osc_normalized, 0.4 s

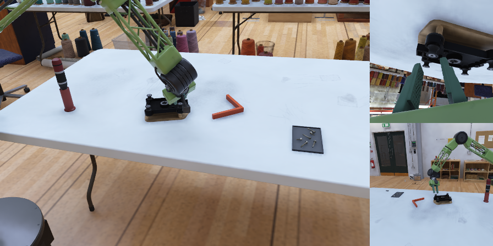R 928 -80 77, 9 70 -70, -92 -21 -33, 32. Base. Camera 751 -1187 653, 15 84 -52, 98 -21 -7

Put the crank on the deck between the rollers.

[-0.007, -0.002, 0.016, -0.001, -0.265, 0.367, 0.37, 0.000, 0.000, 0.000]
